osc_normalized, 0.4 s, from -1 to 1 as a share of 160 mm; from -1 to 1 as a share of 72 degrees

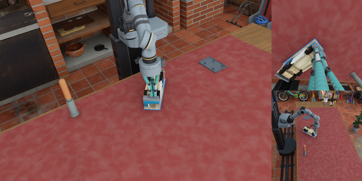R 580 -202 96, 0 0 -100, 83 -56 0, 6. Base. Camera 1436 -639 906, -72 29 -63, 46 88 -13

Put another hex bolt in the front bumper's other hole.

[0.002, 0.005, -0.014, 0.000, 0.000, 0.000, 1.00, 0.000, 0.000, 0.000]
